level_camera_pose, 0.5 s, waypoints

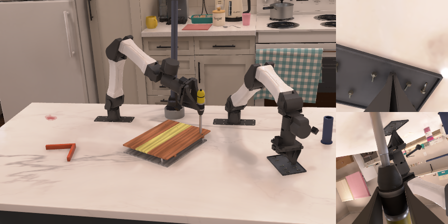R 92 695 1735, 77 33 -54, 61 -17 77, 32. L 438 858 1522, -8 100 -2, 31 0 -95, 1. Camera 1634, -2 38 93, 100 6 0
R523674684577533446561483577032 L609715631492600498531500405001

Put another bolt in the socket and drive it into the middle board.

R522674691578519441561498580027 L609715631492600498531500405000
